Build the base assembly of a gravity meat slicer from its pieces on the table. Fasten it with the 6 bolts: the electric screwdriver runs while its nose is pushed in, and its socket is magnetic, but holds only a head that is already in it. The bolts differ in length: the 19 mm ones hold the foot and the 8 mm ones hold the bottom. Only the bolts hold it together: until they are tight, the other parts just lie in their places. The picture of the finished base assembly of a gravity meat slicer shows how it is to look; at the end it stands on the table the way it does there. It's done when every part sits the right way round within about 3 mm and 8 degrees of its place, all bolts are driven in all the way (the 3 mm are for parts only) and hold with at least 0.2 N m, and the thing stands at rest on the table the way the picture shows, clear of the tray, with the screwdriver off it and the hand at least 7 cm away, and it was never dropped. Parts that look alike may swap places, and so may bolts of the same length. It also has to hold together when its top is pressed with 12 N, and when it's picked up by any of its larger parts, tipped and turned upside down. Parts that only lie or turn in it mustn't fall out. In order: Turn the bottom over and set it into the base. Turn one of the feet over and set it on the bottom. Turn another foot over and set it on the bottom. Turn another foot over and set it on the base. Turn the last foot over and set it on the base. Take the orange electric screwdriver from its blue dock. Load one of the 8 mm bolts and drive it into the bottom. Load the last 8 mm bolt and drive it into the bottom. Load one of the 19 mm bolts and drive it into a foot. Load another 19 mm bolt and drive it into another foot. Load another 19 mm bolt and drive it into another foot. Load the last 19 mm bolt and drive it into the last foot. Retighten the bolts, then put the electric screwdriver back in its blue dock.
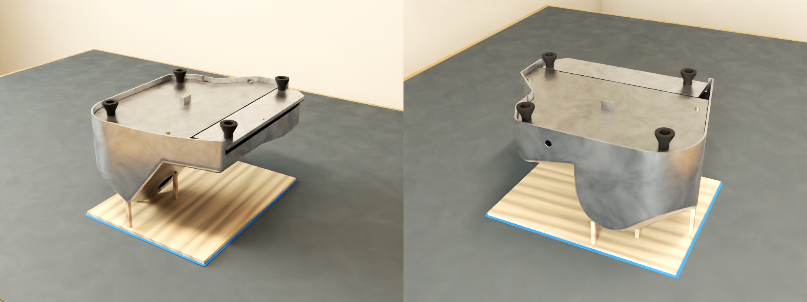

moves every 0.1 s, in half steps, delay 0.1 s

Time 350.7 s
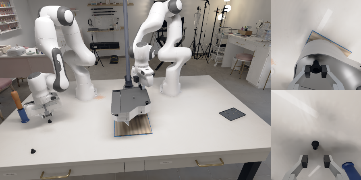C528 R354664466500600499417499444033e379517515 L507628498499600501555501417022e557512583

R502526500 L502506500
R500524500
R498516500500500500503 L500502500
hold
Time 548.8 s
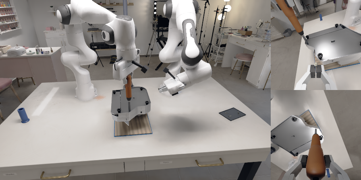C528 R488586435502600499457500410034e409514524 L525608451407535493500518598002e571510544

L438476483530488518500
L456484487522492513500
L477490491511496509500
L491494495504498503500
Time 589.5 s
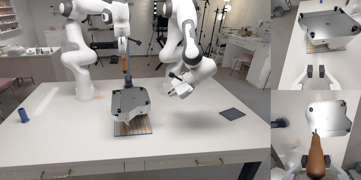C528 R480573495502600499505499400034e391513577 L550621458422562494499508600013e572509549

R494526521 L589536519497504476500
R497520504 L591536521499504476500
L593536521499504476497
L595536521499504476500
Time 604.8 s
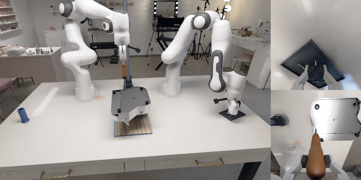C528 R479584497501600500508500400034e391513577 L656671482499600500525501597011e610527526

R500502500 L500508498
R500504500 L500504500
L498504500
L498504500
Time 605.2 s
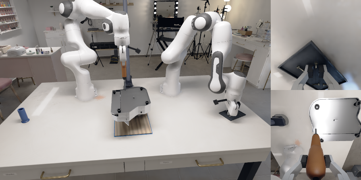C528 R479585497501600500508500400034e391513577 L656672482499600500525501597011e610528525

L500504500
hold
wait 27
L500502500500500500497
L500502500500500500508
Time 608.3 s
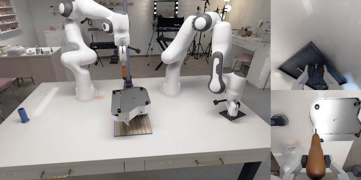C528 R479585497501600500508500400034e391513577 L656673482499600500525501597011e610528525

hold
L500502500500500500497
L500502500500500500497
hold
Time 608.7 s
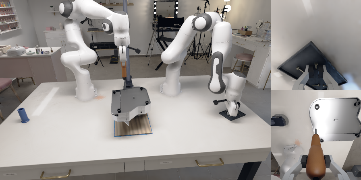C528 R479585497501600500508500400034e391513577 L656673482500600500525501597002e610528525

L498502500500500500497
hold
hold
L500502500500502500508
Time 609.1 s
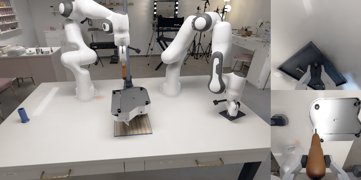C528 R479585497501600500508500400034e391513577 L656673482500600500525501597002e610528525

L500502500500500500508
L500502500500500500500
hold
hold
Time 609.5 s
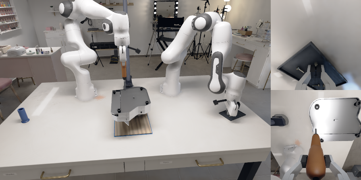C528 R479585497501600500508500400034e391513577 L656673482500600500525501597002e610528525

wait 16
R500500500 L500492500
R500504500 L498476498
R498504500 L489460495500500502500
R498506500 L475452493501498508500
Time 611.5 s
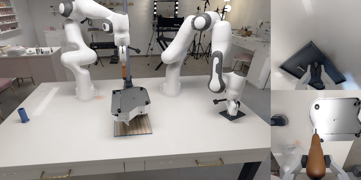C528 R479585497501600500508500400034e391513577 L655671482500600499525501597002e609527526

R498508500 L450454490500496514500
R500512500 L426458485499496522500
L407462481499496526500
R500508500 L405460477499494528500
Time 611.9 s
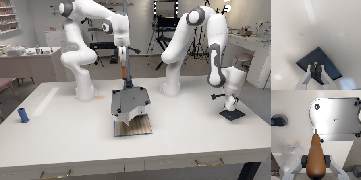C528 R479586497501600500508500400034e391513577 L643660479488599498522504597002e600518534

L404460475502494530500
L407460477502494530500
L407458479500494530500
R498508502 L407456479499496528500
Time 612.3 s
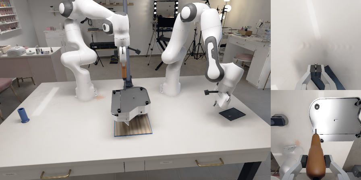C528 R479586497501600500508500400034e391513576 L625653475471596498517508598002e593515537

L405458477501496528500
R500508500 L405460479502496530500
R500508500500500500500 L407462479502494530500
L407464479502494530500
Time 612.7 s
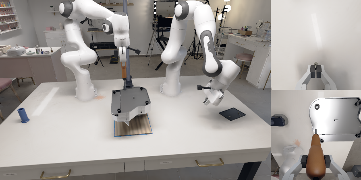C528 R479586497501600500508500400034e391513577 L602643470450586496511511599002e584512542

R500508500 L407462477502496530500
L409460477502496530500
L407458479501496528500
L407460481501496528500
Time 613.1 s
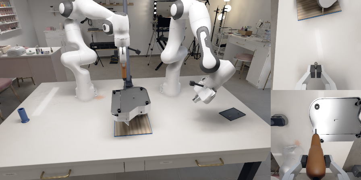C528 R479586497501600500508500400034e391513576 L582635465433574495505511599002e579511544

L409458479502496530500
L408458475504496530500
R500508500 L406458475504496530500
L406458475502498530500
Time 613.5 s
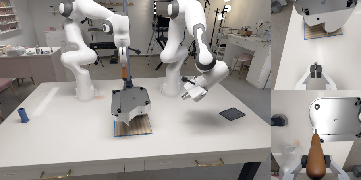C528 R479586497501600500508500400034e391513576 L562626460420560494500509600002e576510544

L406456475502496530500
L408458475503496528500
L409460477503498528500
R498508500 L409460479504498530500
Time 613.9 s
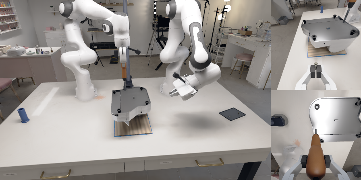C528 R479586497501600500508500400034e391513576 L542617455410542493496507600002e575511542

L407460477504496530500
R500508500 L405460479504498530500
L411462481503498528500
L423464483503498524500
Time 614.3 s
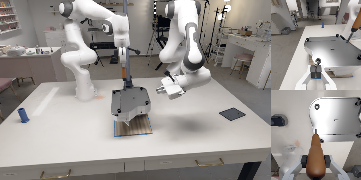C528 R479586497501600500508500400034e391513576 L521608451403523493494503600002e574512538

L442472485502498518500
R498508500 L461480491501498512500
L481490494501498508500
L494496497500500504500
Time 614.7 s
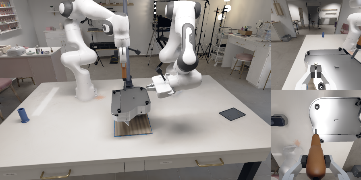C528 R479587497501600500508500400034e391513577 L510603448401512492492501600002e573513536

hold
hold
hold
hold
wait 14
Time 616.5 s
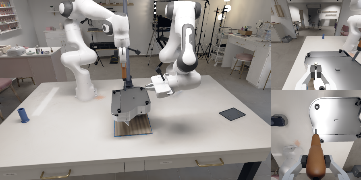C528 R479586497501600500508500400034e391513577 L510603448401511493493501600002e573513536

hold
hold
hold
hold
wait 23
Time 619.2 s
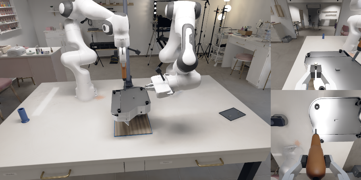C528 R479586497501600500508500400034e391513577 L510603448401511493493501600002e573513536

hold
hold
hold
hold
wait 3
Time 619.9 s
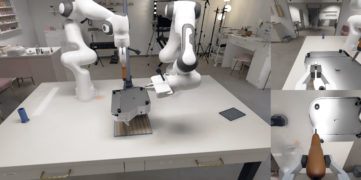C528 R479586497501600500508500400034e391513577 L510603448401511493493501600002e573513536

hold
hold
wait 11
L498500500500500500490
R498498500 L490500499
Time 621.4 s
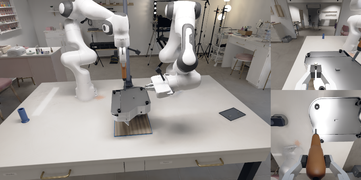C528 R479586497501600500508500400034e391513577 L510603448401511493493501600002e573513536

R498484502 L480500498
R500476500 L462500499e501502494
R502466500 L447498498
R502462498 L443500499
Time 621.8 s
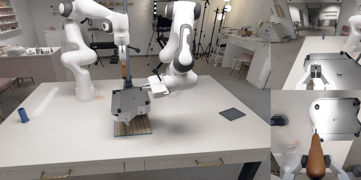C528 R479582497501600500507500400034e391513577 L502602447401510493493501600001e573513534

R502462500e503504508 L447500498
R500464500 L461500497
R500462500 L474500499
R500454500 L488502499
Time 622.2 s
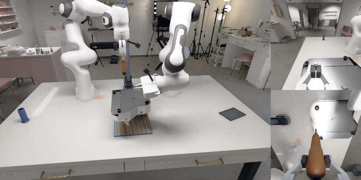C528 R479574497501600500507500400034e391514579 L493603447401511493493501600001e572514532

R500444500
R503430494500496500500
R506422481500492500500 L500500500
R511434456500484500500
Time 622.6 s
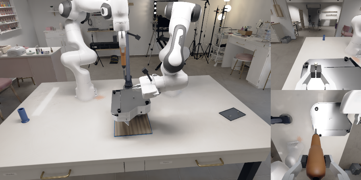C528 R479560496501600500510499401034e391513577 L493603447401511493493501600001e572514532

R518454431500474500500
R522474413502468502500
R525482406500468500500
R525486406500468500500
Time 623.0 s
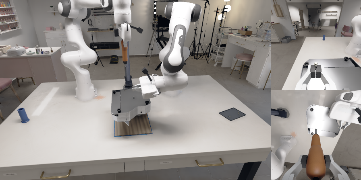C528 R484553479501600500532500405034e397509561 L493603447401511493493501600001e572514532

R525484410498468498500
R527484410500468498500
R528482412500466498500
R524486418500470500500
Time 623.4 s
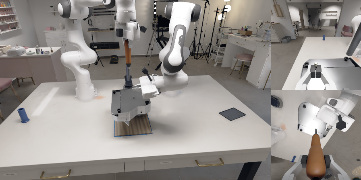C528 R490550459501600501555500417034e405509542 L493603447401511493493501600001e572514532

R520486429498476500500
R516490448498482500500
R510494467500488500500
R506496485500494498500
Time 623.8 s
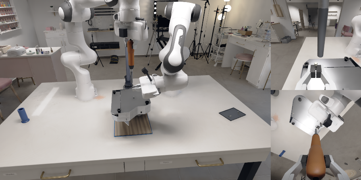C528 R493548447500600500567500426034e410512531 L493603447401511493493501600001e572514532

hold
hold
hold
hold
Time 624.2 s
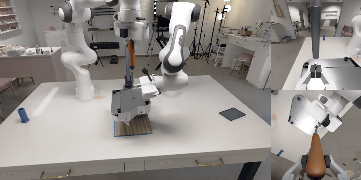C528 R493548447501600500567499426034e410512530 L493603447401511493493501600001e572514532

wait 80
R500504500
R498512500
R498516500
R498514500
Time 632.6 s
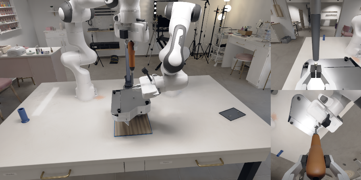C528 R493550447501600500567499426034e409512531 L493603447401511493493501600001e572514532

R500510500 L500498500
R500506500
R500504500
hold
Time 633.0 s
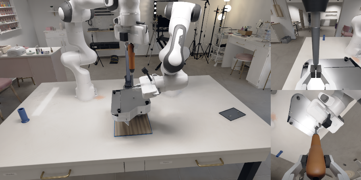C528 R493552447501600500567499426034e409512531 L493603447401511493493501600001e572514532

hold
R500502500
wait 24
R500500500500510502500
R500500500500528502500
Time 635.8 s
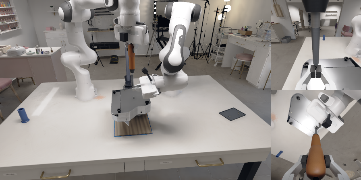C528 R493552447501600500565499424034e409512531 L493603447401511493493501600001e572514532

R500502500500544500500
R498502500500554500500
R500500500500558500500
R500500500500560502500
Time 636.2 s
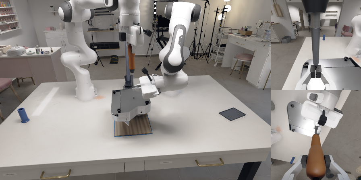C528 R493552447501600500531500405034e409512532 L493602447401510493493501600001e572514532

R502500500500558502500
R500500500500558500500
R498500500500558500500
R500500500500558500500
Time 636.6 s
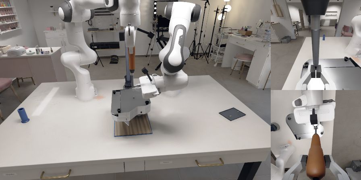C528 R493552447501600500486500401034e409512532 L493603447401511493493501600001e572514532

R500500500500558502500
R500500500500556500500
R500500500500542500500
hold
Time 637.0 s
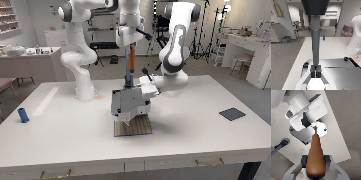C528 R493553447501600500449500414034e409512532 L493603447401511493493501600001e572514532

R500500500500504500500
hold
hold
hold
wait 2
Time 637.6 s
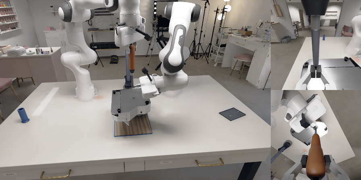C528 R493553447501600500447500415034e409512532 L493603447401511493493501600001e572514532

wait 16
L500500500500500500514
L500500500500500500512
hold
hold
hold
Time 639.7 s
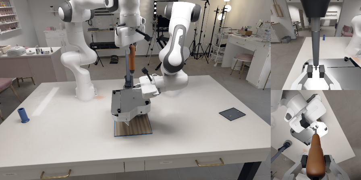C528 R493553447501600500447500415034e409512532 L493603447401511493493501600013e572514532

hold
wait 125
R500488502 L510500501
R500476502 L524498501
R491474511500494500500 L545500503500500498500
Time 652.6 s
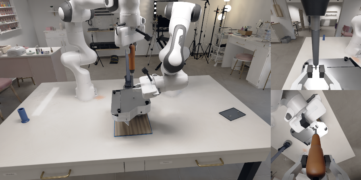C528 R493552447501600500447500415034e409512532 L494603447401511493493501600013e572514532

R479486525500488500500 L563506506501500494500
R465506545500480500500 L580516510505500487500
R451524562500474500500 L588528513506500479500
R442534572498470500500 L592534515505500475500
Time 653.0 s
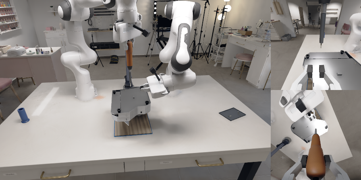C528 R488551454501600500458500409034e404509543 L509605449402518493492499600013e572512538

R440534574498468500500 L594536515505500475500
R442536573500468502500 L594538513505500475500
R444536569502470502500 L592540515505498473500
R446536569502470500500 L590538515505498473500
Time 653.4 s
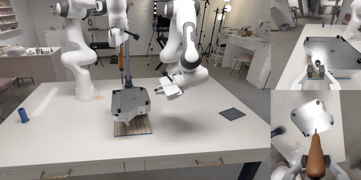C528 R475559469501600499481499402034e394509562 L529613452407535493491497600013e573511542

R448536569500470500500 L591536517505498473500
R453536562500472500500 L593538517507498473500
R460534551500476502500 L590538515507500473504
R472530534500484502500 L592536515505498473500
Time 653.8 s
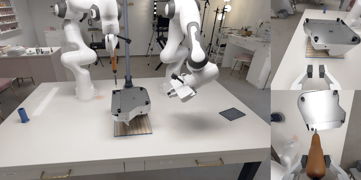C528 R464568483502600499503499400034e384513575 L549621456415552493489495599013e575510544

R488524514 L593536517505498473500
R498516502 L594536515505498473497
R500506500 L594536513505498473500
L594536513505498473500
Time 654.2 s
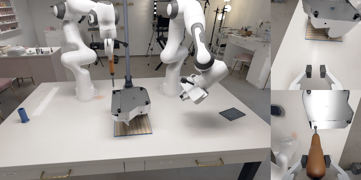C528 R462573486501600499508499400034e383514577 L566627459425566494487494599017e577511544

L592538515505496473500
L592538515505496473500
L592536515505498473500
L595536517505498473500
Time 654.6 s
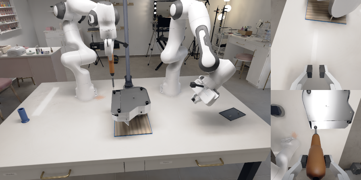C528 R462573486501600499508499400034e383514577 L589636463440580495483493598014e583512542

L593538517503496473500
L595538517503496473500
L592536515505496471504
L594536513503496471500
